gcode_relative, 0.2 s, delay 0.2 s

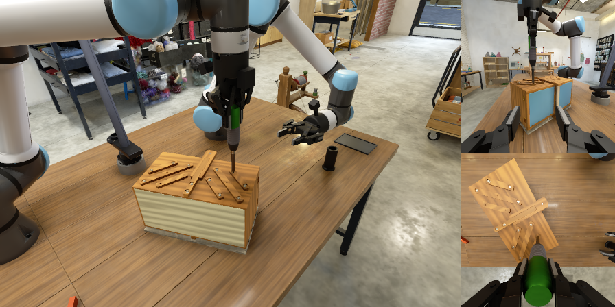R 468 90 344, 1 0 -100, 0 100 0, 31. L 487 327 190, -17 -98 1, -99 17 0, 55. Camera 854 -306 619, -58 58 -57, 72 70 -3

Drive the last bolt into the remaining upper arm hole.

T1 G91 G1 X0.0 Y0.0 Z0.4 A0.0 B0.0 C0.0 S21.2
T2 G91 G1 X0.0 Y0.0 Z0.0 A0.0 B0.0 C0.0 S55.5
